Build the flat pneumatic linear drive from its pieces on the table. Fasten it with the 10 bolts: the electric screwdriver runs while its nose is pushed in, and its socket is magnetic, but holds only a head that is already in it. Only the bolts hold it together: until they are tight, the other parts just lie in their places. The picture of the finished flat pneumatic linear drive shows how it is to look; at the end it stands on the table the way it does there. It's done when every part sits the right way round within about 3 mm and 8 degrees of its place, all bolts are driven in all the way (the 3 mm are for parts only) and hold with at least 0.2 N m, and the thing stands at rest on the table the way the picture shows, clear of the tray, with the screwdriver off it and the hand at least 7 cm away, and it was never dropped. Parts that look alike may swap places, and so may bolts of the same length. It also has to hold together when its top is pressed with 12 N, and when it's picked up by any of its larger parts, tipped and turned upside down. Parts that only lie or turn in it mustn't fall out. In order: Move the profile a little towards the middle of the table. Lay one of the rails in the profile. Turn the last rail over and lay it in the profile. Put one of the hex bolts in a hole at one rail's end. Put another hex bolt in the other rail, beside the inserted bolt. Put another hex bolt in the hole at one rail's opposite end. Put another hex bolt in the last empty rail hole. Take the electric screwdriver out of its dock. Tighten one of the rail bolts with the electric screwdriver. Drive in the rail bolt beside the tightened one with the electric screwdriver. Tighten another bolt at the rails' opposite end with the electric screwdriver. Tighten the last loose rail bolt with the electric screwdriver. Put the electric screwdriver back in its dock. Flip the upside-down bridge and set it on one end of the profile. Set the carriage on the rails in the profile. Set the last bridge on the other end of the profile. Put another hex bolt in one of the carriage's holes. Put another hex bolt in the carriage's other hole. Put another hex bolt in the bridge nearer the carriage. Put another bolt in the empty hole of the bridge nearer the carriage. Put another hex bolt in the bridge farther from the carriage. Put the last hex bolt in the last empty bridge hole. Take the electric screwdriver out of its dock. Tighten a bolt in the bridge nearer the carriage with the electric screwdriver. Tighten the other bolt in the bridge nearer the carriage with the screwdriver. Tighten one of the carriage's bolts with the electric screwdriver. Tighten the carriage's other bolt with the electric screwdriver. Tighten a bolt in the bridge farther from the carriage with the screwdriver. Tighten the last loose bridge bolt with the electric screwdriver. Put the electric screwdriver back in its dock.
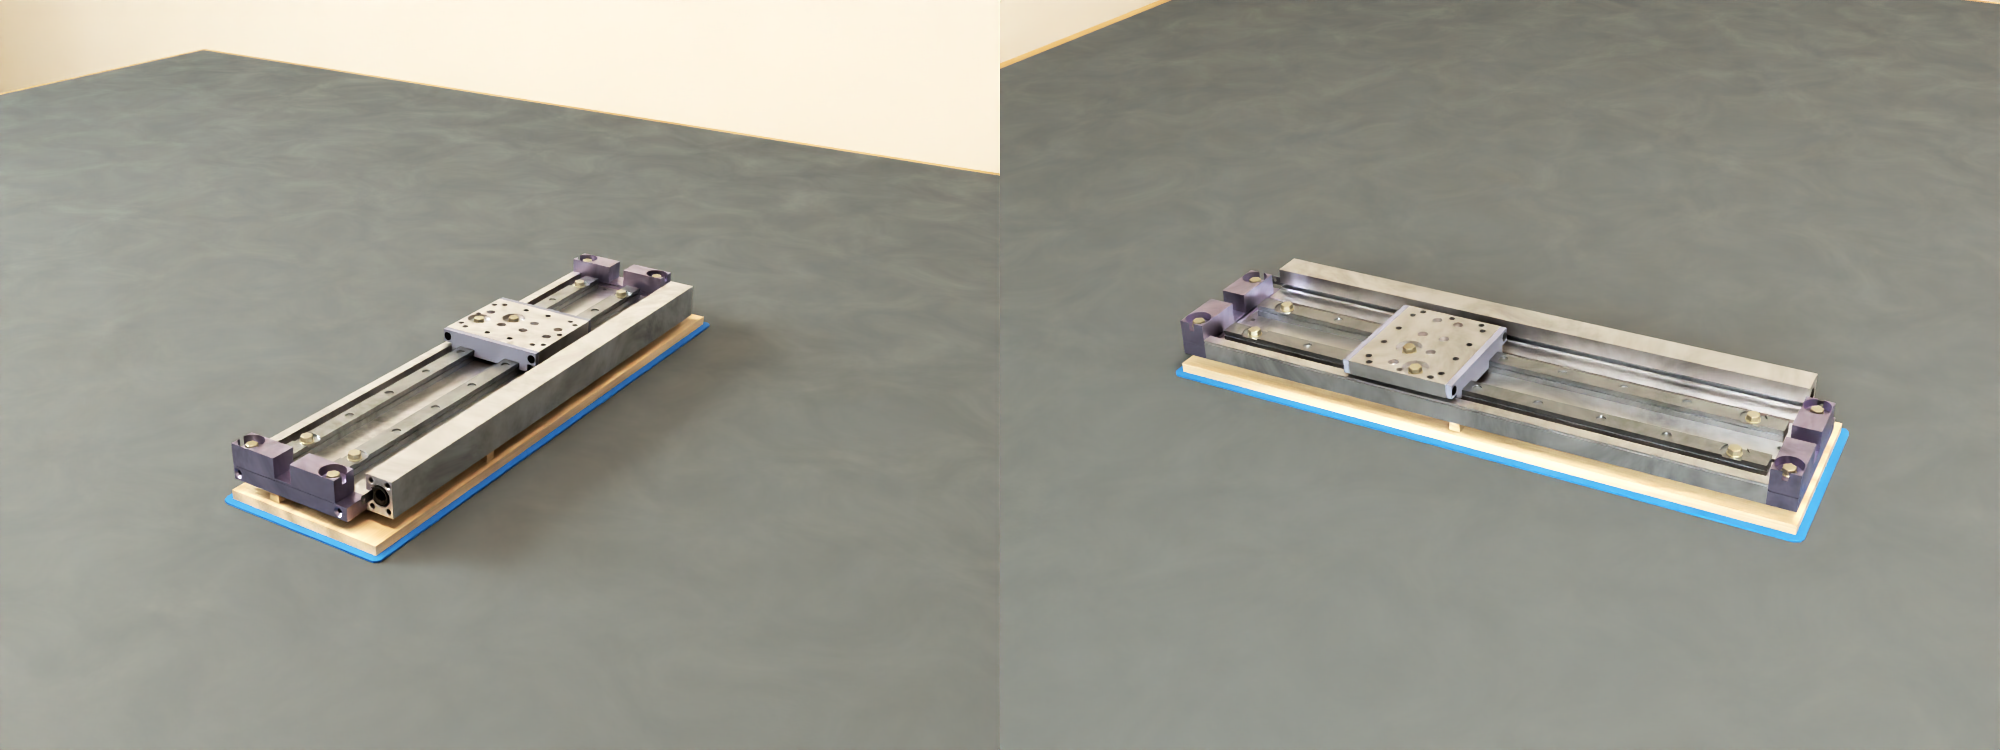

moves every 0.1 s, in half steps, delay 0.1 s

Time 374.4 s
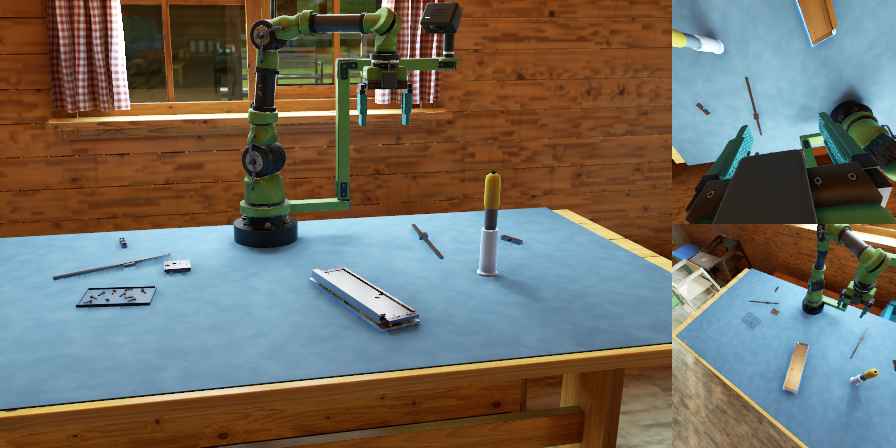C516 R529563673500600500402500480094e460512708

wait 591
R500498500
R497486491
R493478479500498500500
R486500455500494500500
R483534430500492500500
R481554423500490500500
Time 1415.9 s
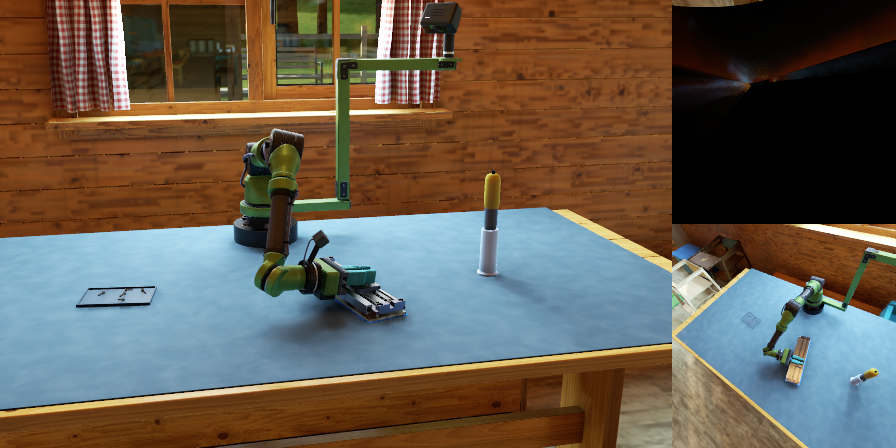C516 R519633610587514547453497588014e472570638

hold
R493490501499500501500
R482474504499498504516
R456468506494494511500
R426474507490490518500
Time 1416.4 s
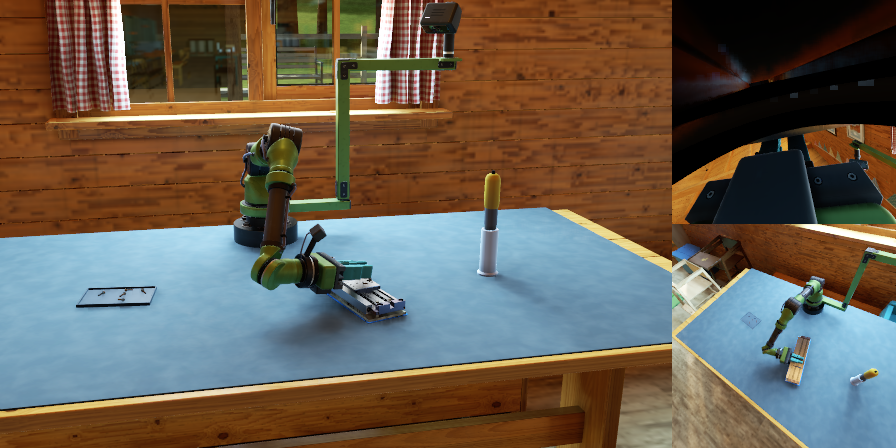C516 R516629610587516547452497588014e471567639

R407482510487488521500
R399488511486488522500e466462511
R397490511486488522500
R397490508486486522500
R397490506484486524500
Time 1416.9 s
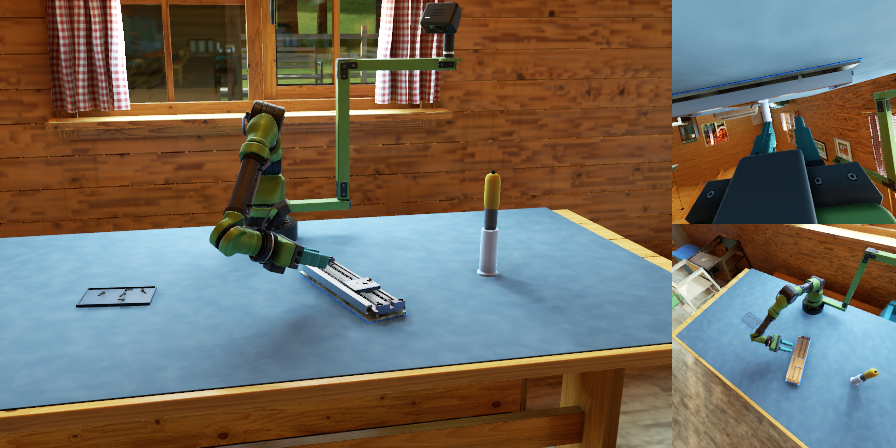C516 R492625612577537552445498584030e462555642

R395492504484486524500
R391496506484486524500
R391498506483486522500e477482511
R394498506481488521500
R397498503480488522500
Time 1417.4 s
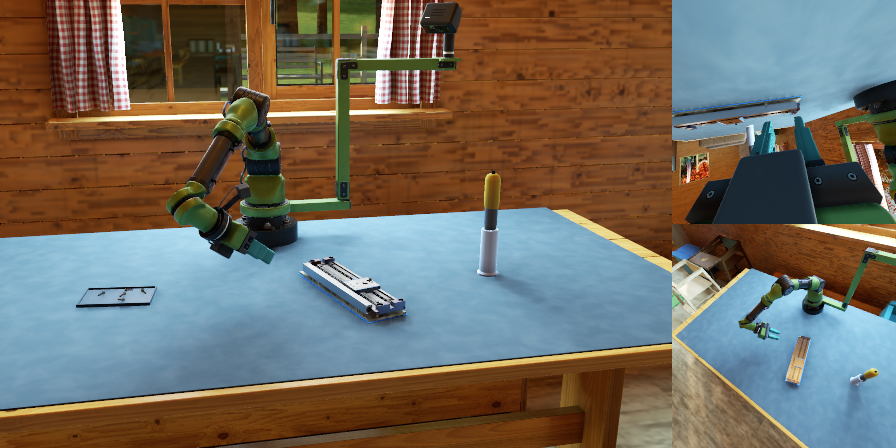C516 R460623613558563552435498576030e453549645

R398502504480486522500
R401508504481486521500
R398514504481488521500
R394516500480488520500
R393518498479488518500
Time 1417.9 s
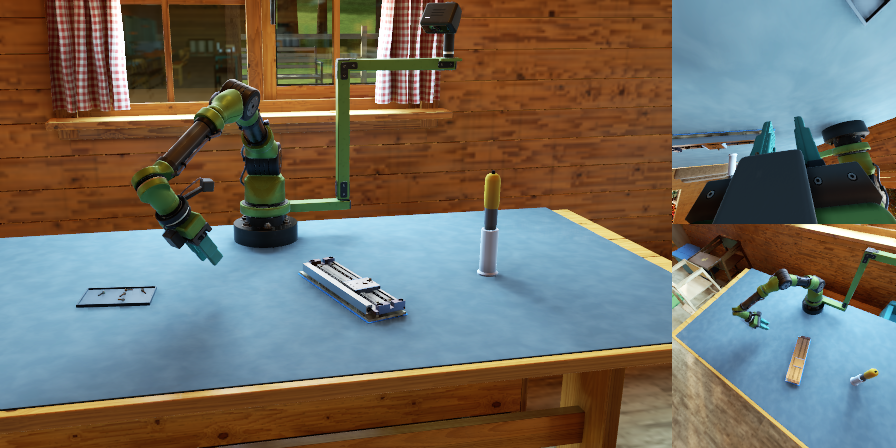C516 R431625613538582543426499568030e447545648

R395518499479488518500
R398520499479488518500
R400520497479490518500e479504501
R398518499479490518500
R398518499479490515500
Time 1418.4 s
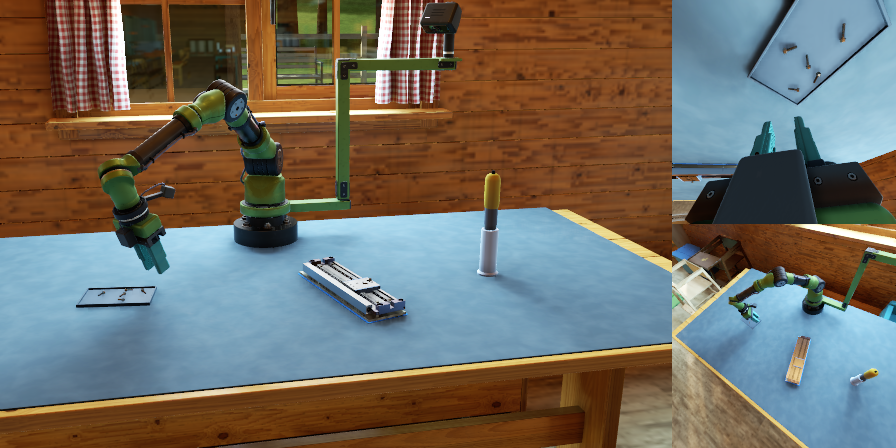C516 R403630612520594528420499560030e439546648

R402518500480490514500
R411518500480490514500
R429520499486492511500
R452522499490496507500
R475518500
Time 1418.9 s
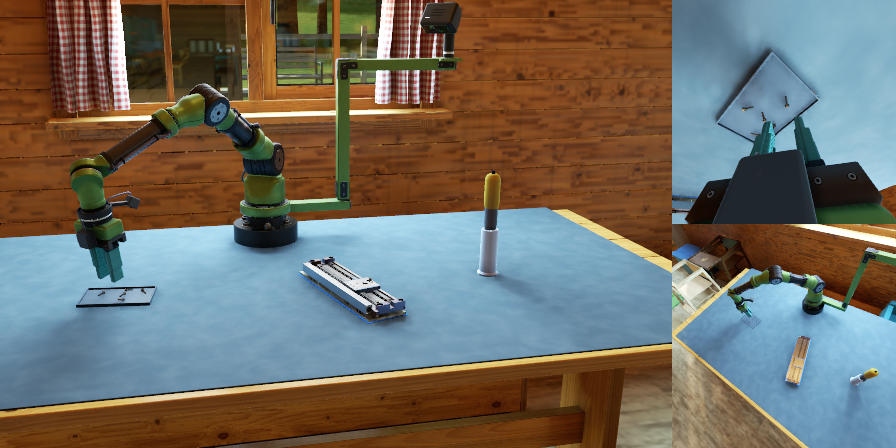C516 R379635611508599514415500552030e430548650

hold
R500502500499498501500
hold
hold
hold
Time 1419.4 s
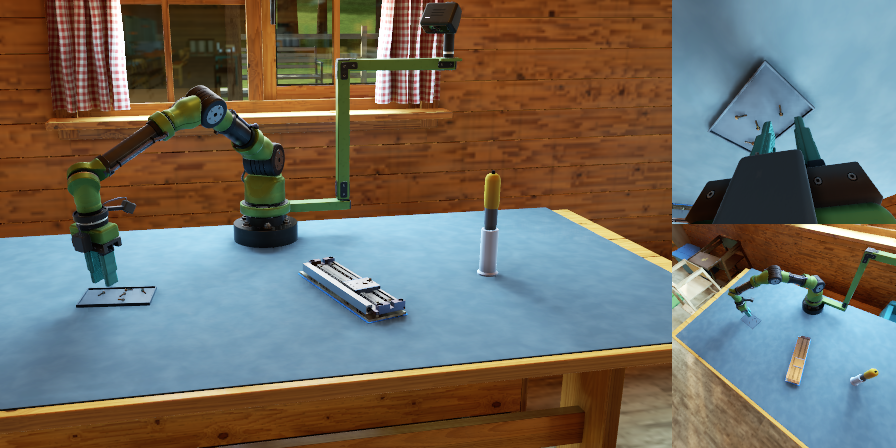C516 R377637611507599512414500552030e428549650

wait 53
R501502499500502500481
R501506499500506500500
R504510499500506500500
R503514500500506500500
R503514500
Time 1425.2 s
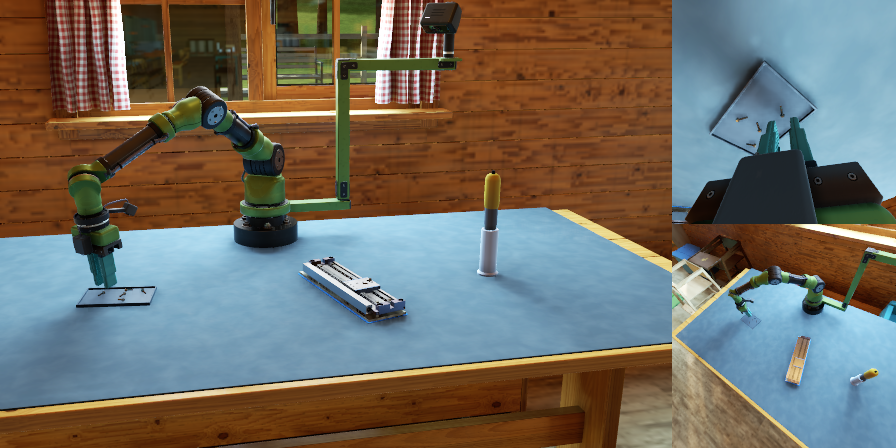C516 R378639611507599511416500555012e428550649

R500514500
R500512500
R500510500
R500508500
R500508500
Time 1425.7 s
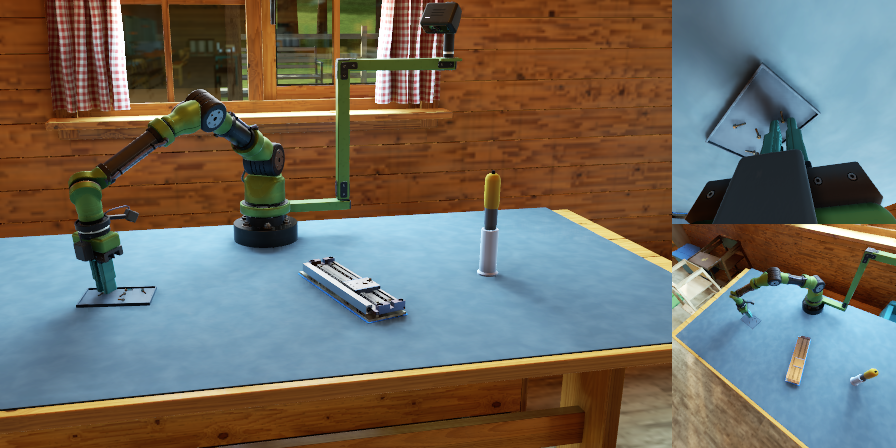C516 R378642611507599511417500556011e428551649

R500506500
hold
R500502500500500500489
hold
hold
hold
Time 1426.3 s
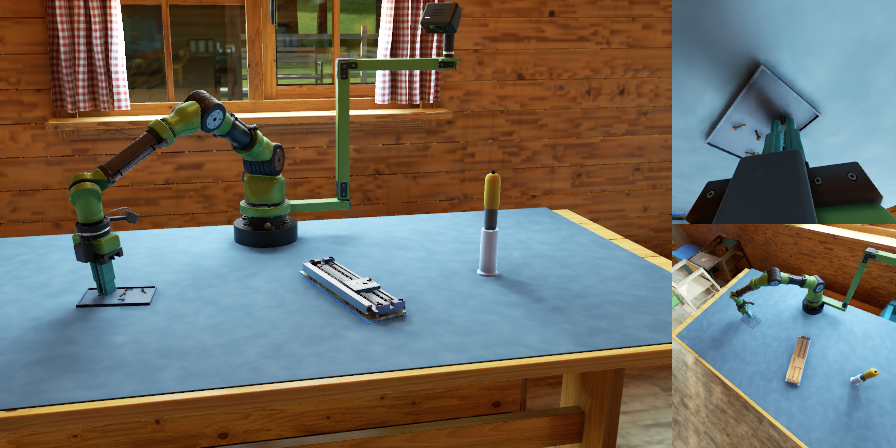C516 R378643611507599511417500556006e428551649

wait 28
R503498500
R511484500504502499500
R527468499507504496500
R558462499511508492500
R586464505517512486500
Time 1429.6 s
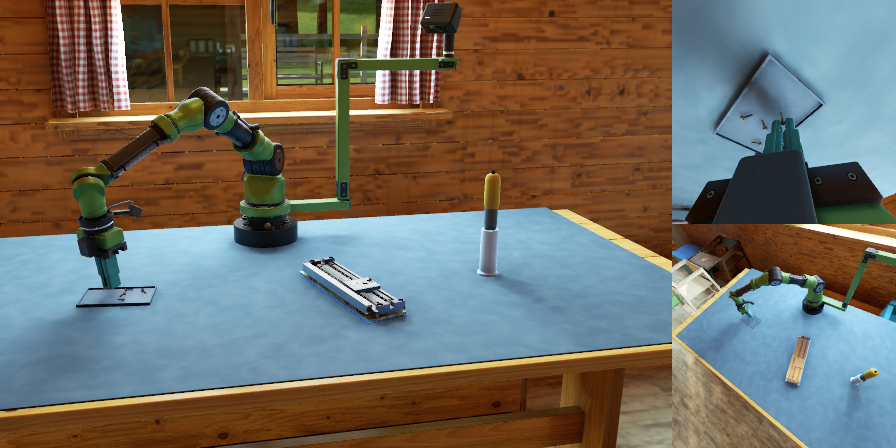C516 R381639611509599514418499557006e429550649

R599470507520512483500
R600476506520514480500
R603476503520514480500
R605474501520514480500e534496495
R603476497522514479500
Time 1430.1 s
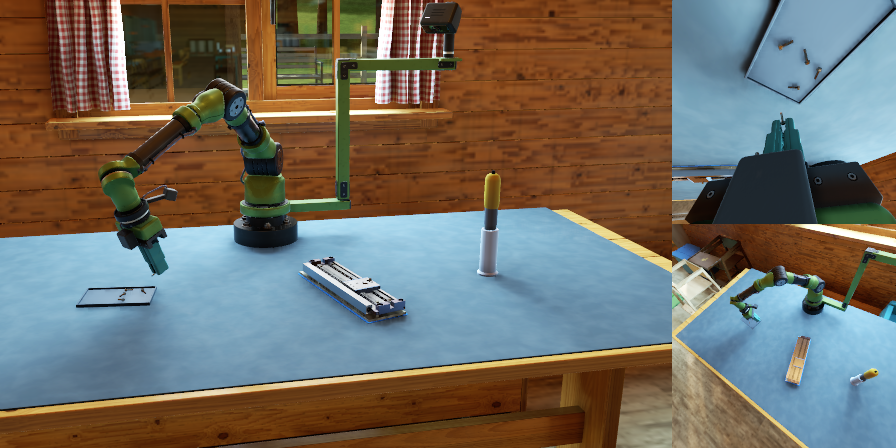C516 R410630613527592530426500567006e439545649

R603478494520514478500
R603480494520514478500
R603482494519514476500
R605486493517514478500
R603488492516516476500
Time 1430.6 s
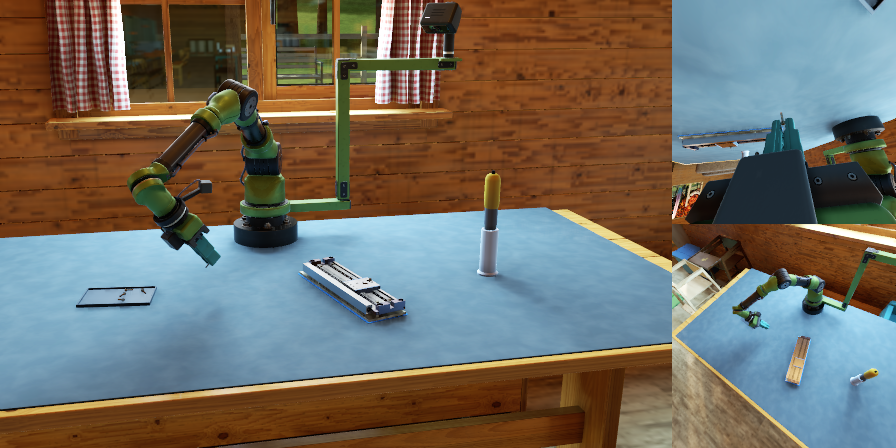C516 R438625612549577541436500576006e446545648

R603488489517516475500
R603492489517514475500
R605496490514514475500e528514489
R605498493513516473500
R603500492513516473500
